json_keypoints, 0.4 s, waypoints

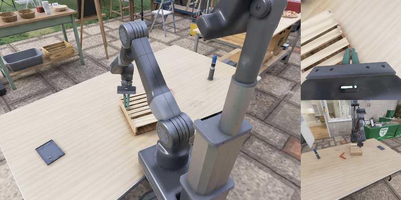R 518 44 864, -41 24 -88, 45 89 3, 6. Base. Camera -409 348 1645, 71 -36 -61, -45 -89 0
{"arm": {"points": [567.1, 15.9, 970.2, 512.5, 33.0, 863.9, 524.2, 56.0, 864.7]}, "base": [0.0, 0.0, 0.000]}

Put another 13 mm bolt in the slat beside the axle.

{"arm": {"points": [564.8, 16.4, 968.3, 512.0, 36.5, 861.9, 521.1, 54.3, 862.6]}, "base": [0.1, 0.1, 0.000]}
